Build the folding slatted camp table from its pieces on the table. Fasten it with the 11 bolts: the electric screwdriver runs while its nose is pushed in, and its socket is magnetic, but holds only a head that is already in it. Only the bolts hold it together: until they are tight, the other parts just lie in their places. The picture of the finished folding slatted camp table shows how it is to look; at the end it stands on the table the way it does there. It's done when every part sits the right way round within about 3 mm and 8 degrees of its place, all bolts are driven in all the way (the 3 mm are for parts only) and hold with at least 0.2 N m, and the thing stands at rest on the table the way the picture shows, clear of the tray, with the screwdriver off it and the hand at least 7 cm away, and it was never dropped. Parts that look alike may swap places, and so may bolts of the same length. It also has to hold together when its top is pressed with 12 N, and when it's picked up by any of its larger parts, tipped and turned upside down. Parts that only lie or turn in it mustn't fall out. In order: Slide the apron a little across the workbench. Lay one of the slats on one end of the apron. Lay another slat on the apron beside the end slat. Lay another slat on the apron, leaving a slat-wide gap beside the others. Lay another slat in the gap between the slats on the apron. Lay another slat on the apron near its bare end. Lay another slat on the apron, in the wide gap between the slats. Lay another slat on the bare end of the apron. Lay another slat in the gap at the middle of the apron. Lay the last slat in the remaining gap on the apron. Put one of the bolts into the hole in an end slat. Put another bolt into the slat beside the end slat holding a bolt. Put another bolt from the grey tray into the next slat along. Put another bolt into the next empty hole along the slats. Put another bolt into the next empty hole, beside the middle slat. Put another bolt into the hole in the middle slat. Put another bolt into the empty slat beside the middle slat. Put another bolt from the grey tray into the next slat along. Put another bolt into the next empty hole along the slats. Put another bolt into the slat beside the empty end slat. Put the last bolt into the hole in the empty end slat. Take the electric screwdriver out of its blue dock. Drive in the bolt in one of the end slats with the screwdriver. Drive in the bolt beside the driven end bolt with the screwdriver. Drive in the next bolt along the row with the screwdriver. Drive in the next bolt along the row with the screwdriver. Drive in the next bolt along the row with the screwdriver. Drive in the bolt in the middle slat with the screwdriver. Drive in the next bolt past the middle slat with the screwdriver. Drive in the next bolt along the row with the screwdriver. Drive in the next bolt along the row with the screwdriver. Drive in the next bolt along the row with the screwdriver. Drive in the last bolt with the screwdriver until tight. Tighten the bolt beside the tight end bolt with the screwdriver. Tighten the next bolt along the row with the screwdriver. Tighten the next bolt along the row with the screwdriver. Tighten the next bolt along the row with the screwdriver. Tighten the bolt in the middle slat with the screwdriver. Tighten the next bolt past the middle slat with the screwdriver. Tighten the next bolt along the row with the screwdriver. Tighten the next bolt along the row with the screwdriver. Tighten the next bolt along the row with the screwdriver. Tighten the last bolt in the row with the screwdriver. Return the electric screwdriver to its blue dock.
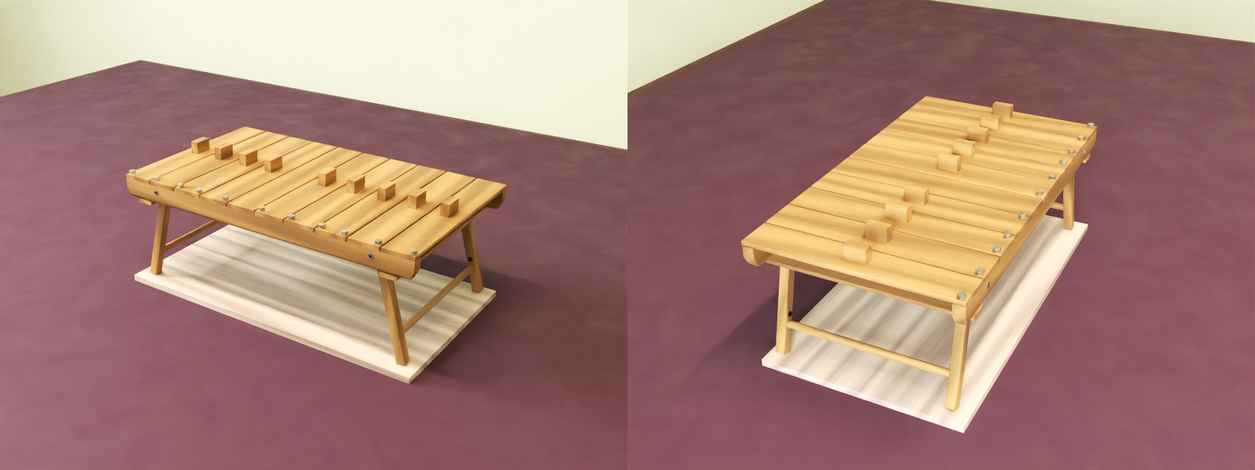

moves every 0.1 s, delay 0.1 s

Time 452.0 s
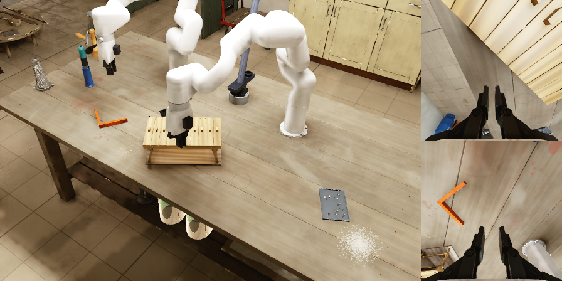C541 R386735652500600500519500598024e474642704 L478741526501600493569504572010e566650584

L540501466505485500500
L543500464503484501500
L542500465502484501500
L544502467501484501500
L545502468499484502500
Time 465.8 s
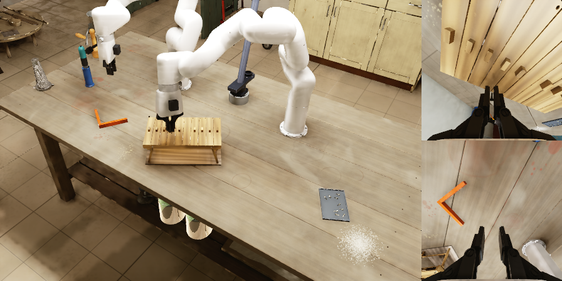C541 R386735652500600500519500598024e474642704 L460742558501596472592510538006e560651594

L474501548488517494500
L476502548488517493500
L478502547487517493500
L481504542488515493500
L484508536490512494500
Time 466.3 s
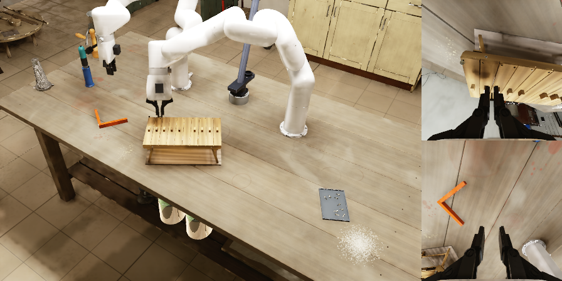C541 R386735652500600500519500598024e474642704 L447743582501588452600503507006e549658603

L490512522493508495500e486514516
L494514514496505497500
L497512506
L499509501
L500504500
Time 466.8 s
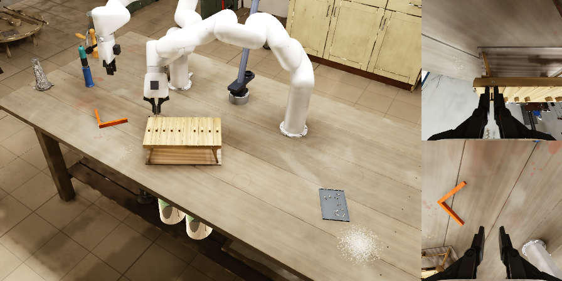C541 R386735652500600500519500598024e474642704 L444749589501584446600498500006e545663608

hold
hold
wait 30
L500501500
L499502500
hold
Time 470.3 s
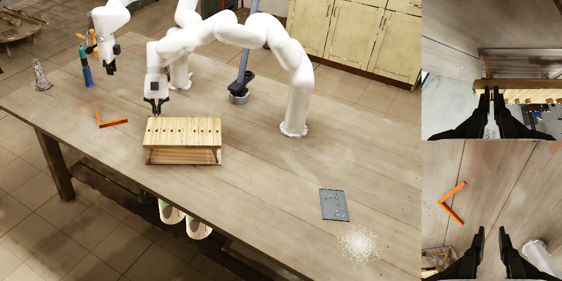C541 R386735652500600500519500598024e474642704 L444750589501584446600499499006e544663608

L499502501
L500501501
L500502501
L500502500
L499501499
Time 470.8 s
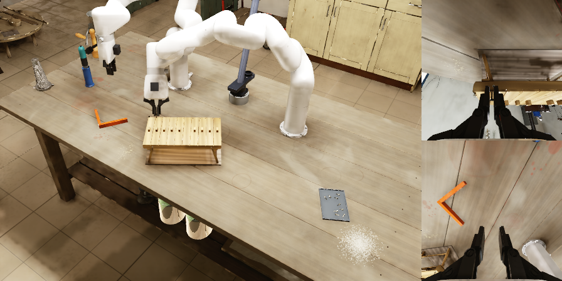C541 R386735652500600500519500598024e474642704 L444751589501584446600498499006e544663608

L500501499
L501500499
L501500500
hold
hold
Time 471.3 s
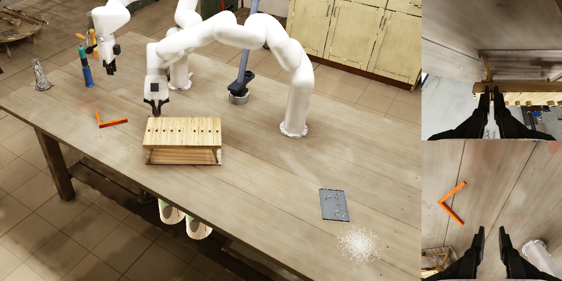C541 R386735652500600500519500598024e474642704 L444751589501584446600498499006e544663608

L500500501
hold
hold
L499500500
hold
hold
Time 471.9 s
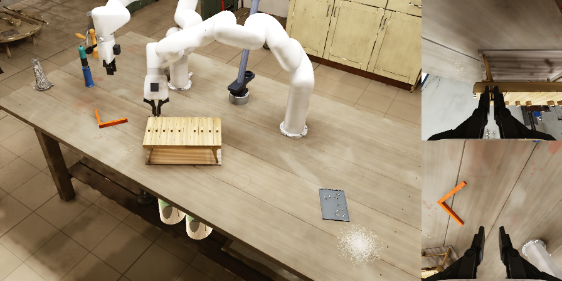C541 R386735652500600500519500598024e474642704 L444751589501584446600498499006e544663608

L500500499
L500501500
L500502500
hold
L501502500
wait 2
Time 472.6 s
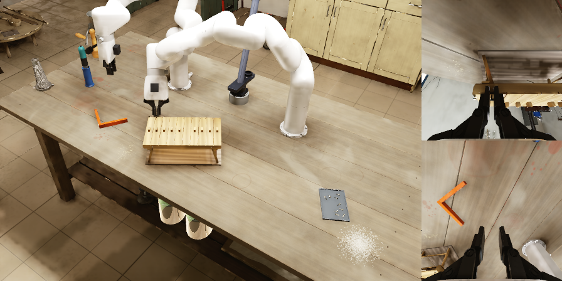C541 R386735652500600500519500598024e474642704 L444752589501584446600498499006e544663608

hold
hold
hold
L500500500500500500515
L500500500500500500504
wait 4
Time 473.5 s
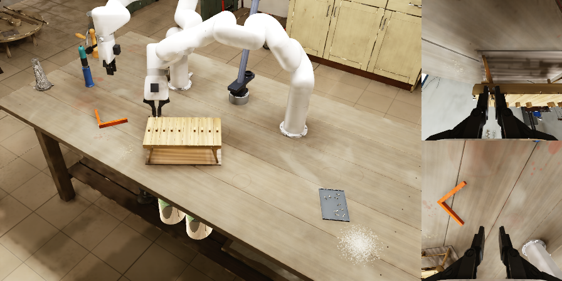C541 R386735652500600500519500598024e474642704 L444752589501584446600498499010e544663608

hold
hold
hold
hold
hold
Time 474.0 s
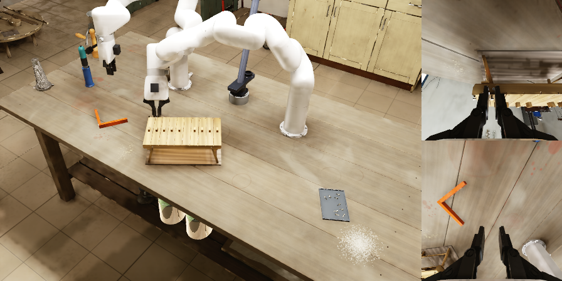C541 R386735652500600500519500598024e474642704 L444752589501584446600498499010e544663608

hold
hold
hold
hold
hold
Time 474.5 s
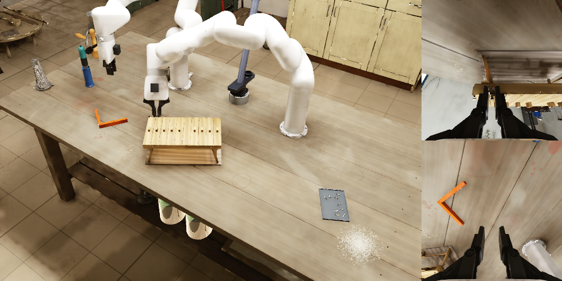C541 R386735652500600500519500598024e474642704 L444752589501584446600498499010e544663608

hold
hold
hold
hold
hold
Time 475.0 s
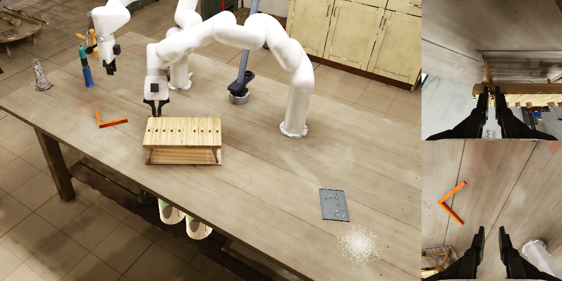C541 R386735652500600500519500598024e474642704 L444752589501584446600498499010e544663608

hold
hold
hold
hold
hold
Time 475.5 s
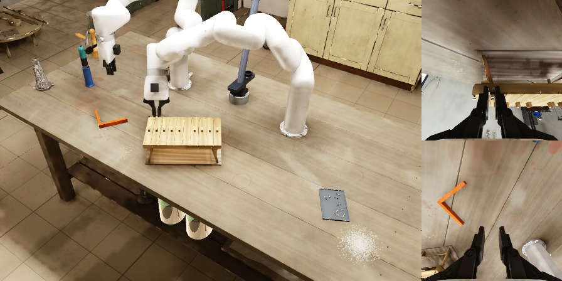C541 R386735652500600500519500598024e474642704 L444752589501584446600498499010e544663608

hold
hold
hold
hold
hold
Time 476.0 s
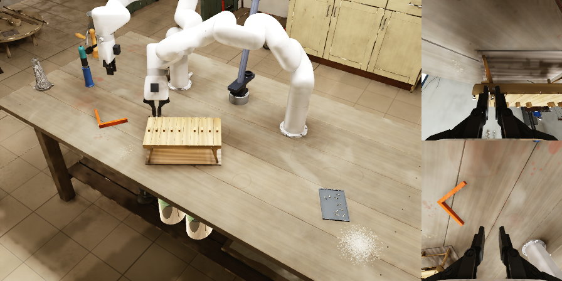C541 R386735652500600500519500598024e474642704 L444752589501584446600498499010e544663608

hold
hold
hold
hold
hold
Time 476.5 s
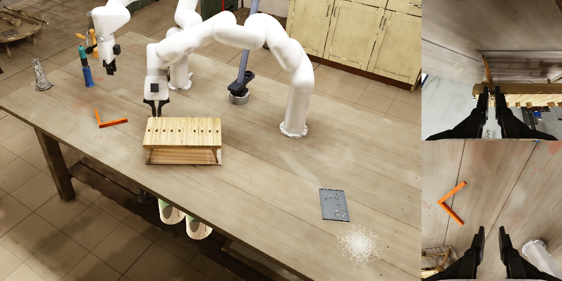C541 R386735652500600500519500598024e474642704 L444752589501584446600498499010e544663608

hold
hold
hold
hold
hold
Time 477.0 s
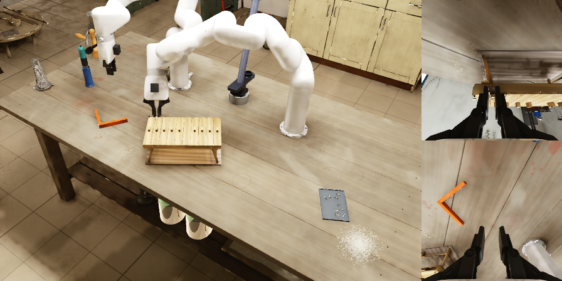C541 R386735652500600500519500598024e474642704 L444752589501584446600498499010e544663608

hold
hold
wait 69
L500499500
L500496500
L500492500
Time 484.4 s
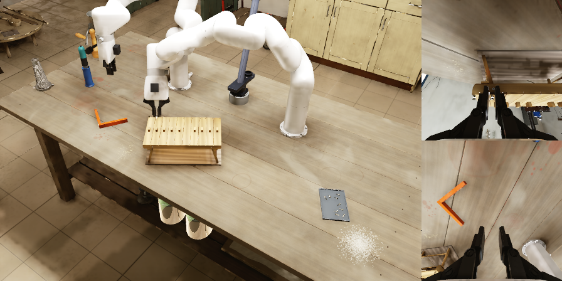C541 R386735652500600500519500598024e474642704 L444751589501584446600498499010e544663608

L501486498
L503483495501499501500
L507482487504496502500
L512484478507494503500
L518491466510491504500
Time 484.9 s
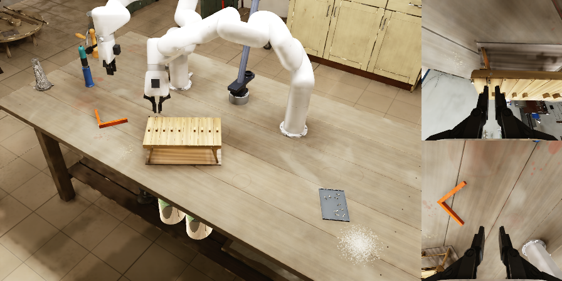C541 R386735652500600500519500598024e474642704 L447743584501587450600501504010e549658605

L523495459512489505500
L527498454513487505500
L529498454513487505500
L529499456512487505500
L530499455511487504500
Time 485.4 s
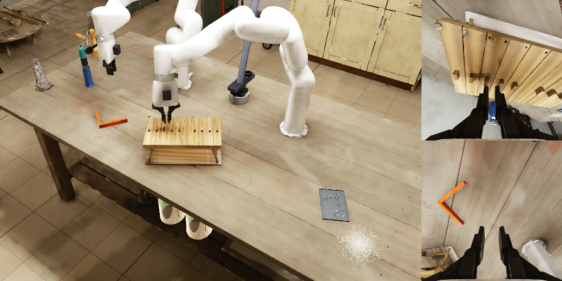C541 R386735652500600500519500598024e474642704 L460742563501595469596507526010e561650595

L531499456510487503500
L533499457510486503500
L534499460509486503500
L535499460509486502500
L537500461509487501500
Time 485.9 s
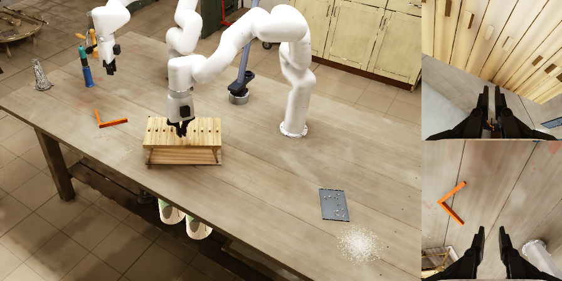C541 R386735652500600500519500598024e474642704 L477741542502599486587506549010e570647590

L538499461508486502500
L539499462507486501500
L539499464506486501500
L541499465505486501500
L544499465504486501500
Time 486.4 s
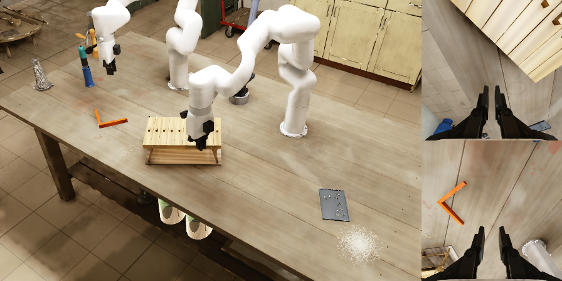C541 R386735652500600500519500598024e474642704 L497741523501600498572501570010e576645587

L545501467502486500500
L545502469501486500500
L545503471499486502500
L547505472499485503500
L547507475498485505500
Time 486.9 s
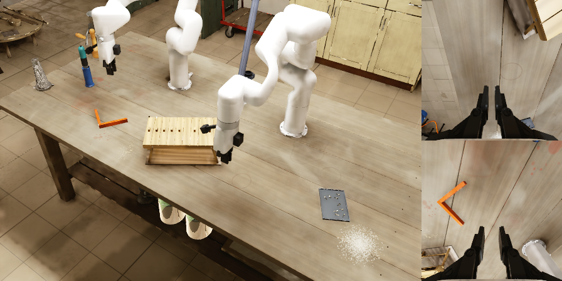C541 R386735652500600500519500598024e474642704 L520742507498600499552501585010e583643587

L548508476497485507500
L547510479496486508500
L547511481497486509500
L548513482497486509500
L551512482497485509500
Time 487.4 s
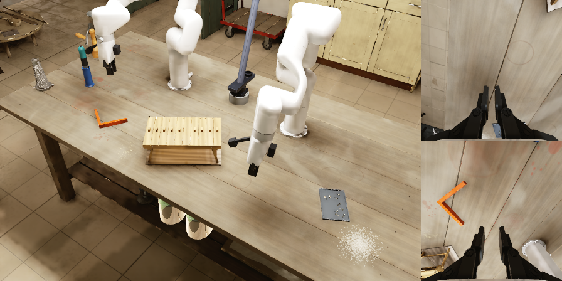C541 R386735652500600500519500598024e474642704 L545747496485599493528511595010e591642589

L549512485497485510500
L550512486498485511500
L549512489499486511500
L550513491499486511500
L552514493499485511500
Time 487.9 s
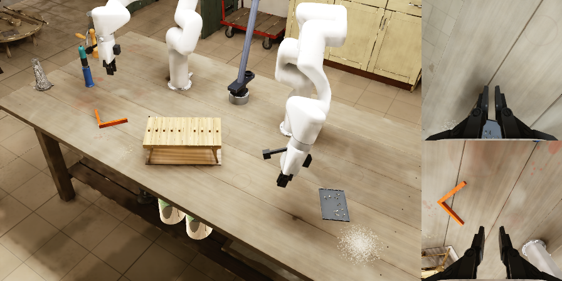C541 R386735652500600500519500598024e474642704 L570753490470594484500517599010e595642588

L552514494499485512500
L550513496499486513500
L553514497500485514500
L552514499501486515500e498506477
L550515500501487515500
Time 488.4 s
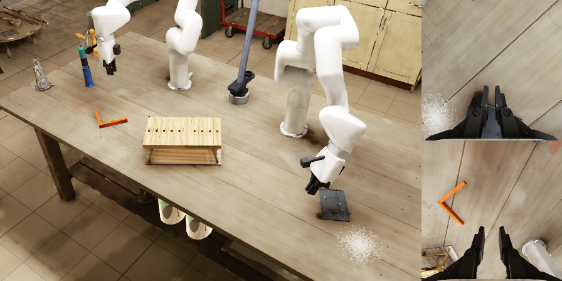C541 R386735652500600500519500598024e474642704 L596761488454585474471513595010e596644581

L550516502501487516500
L549517503501487517500
L542517503500490515500
L532516502500493512500
L521515502500495508500
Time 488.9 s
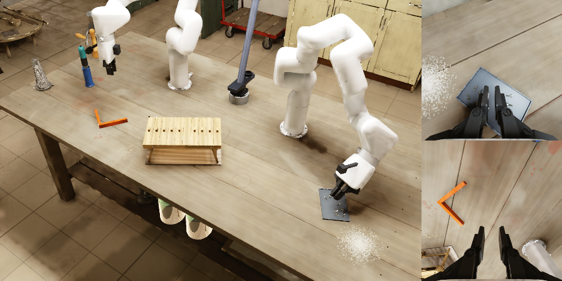C541 R386735652500600500519500598024e474642704 L618769489440572465451502587010e599651563

L511512501500497504500
L503509500
L501505500
hold
L499501500
